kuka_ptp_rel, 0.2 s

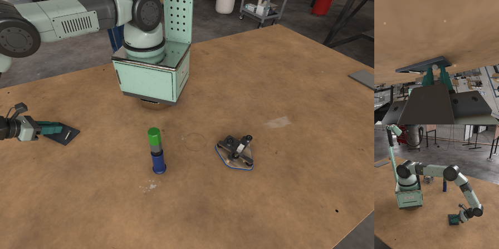R joints 29 80 -11 65 2 85 -13, 321 -298 24, -70 32 -64, -42 -91 1, 20. Camera 656 319 605, -65 -16 -75, -27 96 3

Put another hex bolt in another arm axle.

PTP_REL {A1 0.03, A2 0.14, A3 -0.01, A4 -0.36, A5 0.00, A6 0.22, A7 0.00}
